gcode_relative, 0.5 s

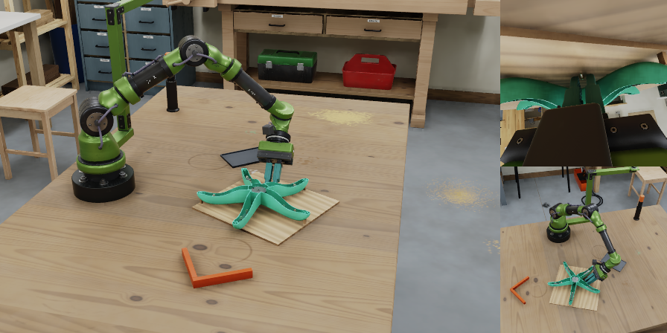R 460 81 24, 2 -71 -71, 100 3 0, 11. Camera 789 -1380 809, -23 87 -44, 97 25 -1

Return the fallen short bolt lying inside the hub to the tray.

G91 G1 X0.7 Y-0.2 Z0.0 A0.0 B0.0 C0.0 S0.4
